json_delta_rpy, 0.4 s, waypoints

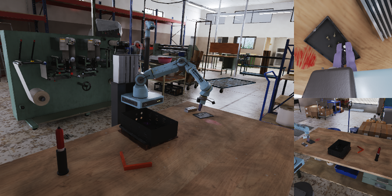R 613 170 44, -11 -12 -99, -73 68 0, 6. Base. Camera 1346 -1223 559, -67 69 -28, 71 71 4

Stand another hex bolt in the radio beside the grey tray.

{"arm": {"position": {"x": -54.3, "y": 4.1, "z": 6.6}, "rotation": {"roll": -6.5, "pitch": 5.9, "yaw": 14.3}, "grip": 0.05}, "base": {"forward": 0.0, "left": -0.2, "turn_left": 0.0}}
